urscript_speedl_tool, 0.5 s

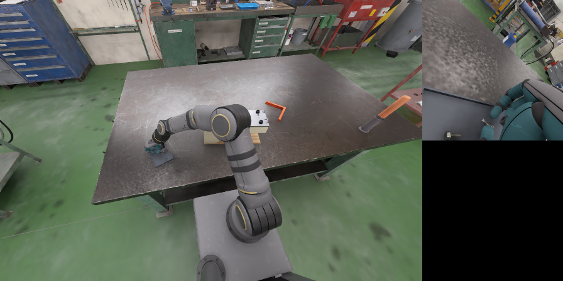R -287 625 383, 0 100 0, -100 0 6, 5, tips 14 26 91, 15 52 92, 6 36 62. Base. Camera 1391, 0 81 59, 100 0 0

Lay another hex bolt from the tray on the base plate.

speedl(in_tool([0.002, 0.001, 0.008, 0.00, 0.00, 0.00]), a=5)
rq_move(238)
set_thumb([0.000, 0.000, 0.000])
set_index([0.000, 0.000, 0.000])
set_middle([0.000, 0.000, 0.000])
set_base([0.000, 0.000, 0.000])
